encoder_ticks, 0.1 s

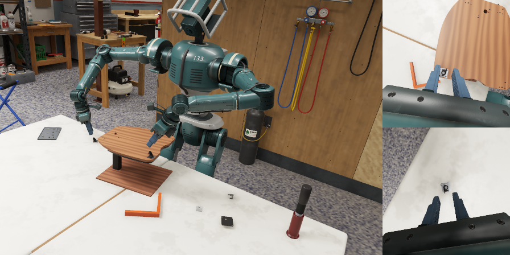R joints 61 79 -97 92 -84 63 -128, 317 -445 63, -19 18 -97, 70 72 0, 28. L joints 90 44 -99 101 -77 54 -29, 483 92 251, 9 -50 -86, -98 -18 0, 26. Torso joints 465. Base. Camera 1336 731 808, -80 -44 -41, -52 85 10
2737,2949,946,3098,1097,2768,596,28,3073,2554,921,3195,1173,2660,1720,26,465,0,0,2048

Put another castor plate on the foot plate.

2736,2948,946,3096,1098,2766,595,28,3073,2554,921,3195,1174,2660,1719,26,465,0,0,2048
